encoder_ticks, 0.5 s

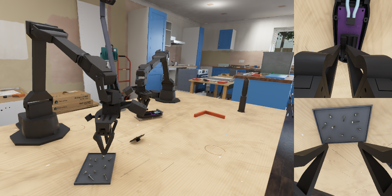R joints 9 12 103 0 65 -37, 447 -412 76, 0 -1 -100, -72 70 -1, 62. L joints 73 34 73 -4 79 -36, 214 11 55, 4 11 -99, 94 -35 0, 10. Camera 836 -689 337, -64 74 -23, 75 66 4
2147,2184,3225,2043,2783,1628,62,2881,2431,2881,2000,2943,1634,10

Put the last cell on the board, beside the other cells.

2147,2184,3225,2043,2783,1628,62,2891,2456,2856,1976,2970,1649,6
